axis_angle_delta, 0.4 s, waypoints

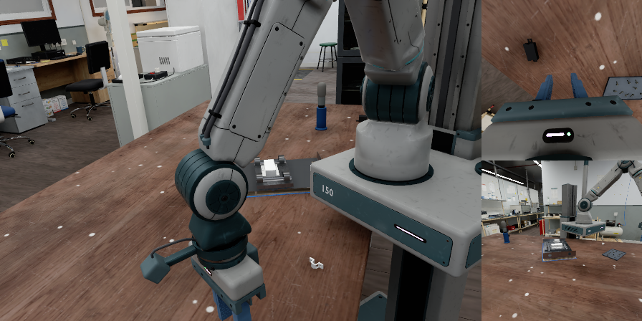R 505 93 83, -5 -1 -100, 6 -100 0, 36. Base. Camera 671 441 497, -46 -80 -40, -85 52 -7

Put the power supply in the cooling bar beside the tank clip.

position: 3.3 6.7 -2.0; rotation: 0.19 -0.80 0.57 3.1
